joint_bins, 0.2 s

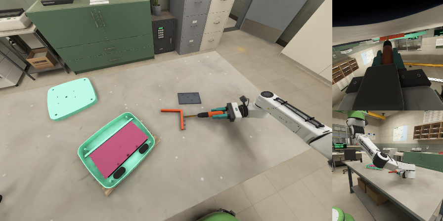R joints 91 57 -98 76 136 -72 80, 737 -200 812, 38 88 -29, -92 39 -1, 30. Torso joints 445. Base. Head -20 56. Camera 509 171 1354, 52 -19 -83, -34 -94 0

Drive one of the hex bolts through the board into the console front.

130 129 130 124 129 122 127 0 128 128 128 128 128 128
